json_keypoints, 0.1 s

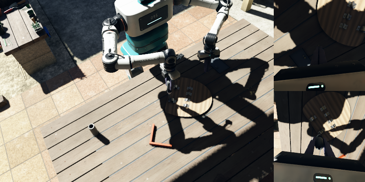R 459 -111 176, 0 0 -100, 100 -1 0, 31. L 432 210 70, 8 -4 -100, -39 -92 0, 2. Base. Camera 1113 -584 1287, -54 21 -81, 51 85 -12
{"right": {"points": [459.1, -111.0, 295.6, 433.0, -110.6, 175.7, 484.2, -111.0, 175.5]}, "left": {"points": [422.0, 214.8, 189.7, 427.8, 200.1, 70.3, 436.2, 220.2, 70.2]}, "base": [0.0, 0.0, 0.000]}

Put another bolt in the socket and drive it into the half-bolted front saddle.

{"right": {"points": [458.8, -111.7, 292.2, 437.5, -111.2, 172.2, 479.3, -111.5, 172.1]}, "left": {"points": [421.4, 184.6, 188.8, 429.5, 160.1, 71.2, 444.1, 173.7, 71.0]}, "base": [-0.1, 0.0, 0.000]}
